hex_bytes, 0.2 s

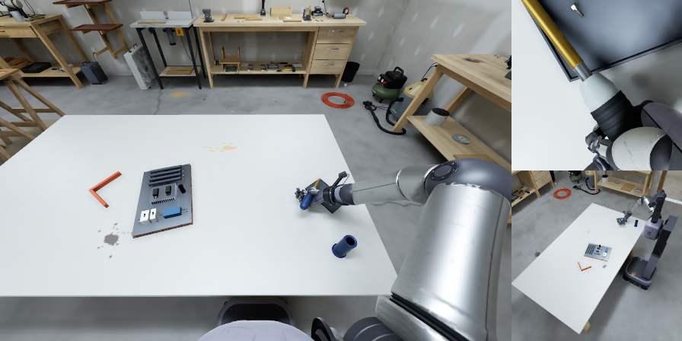R 175 592 402, -80 10 60, -1 98 -18, 0, tips 14 55 98, 17 61 105, 4 32 102, -10 44 100. Base. Head 0 50. Camera 1407, 0 76 65, 100 0 0

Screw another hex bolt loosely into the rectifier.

80C7FA7F3800800800FFF800800800800800800800800800800800800800800800800800
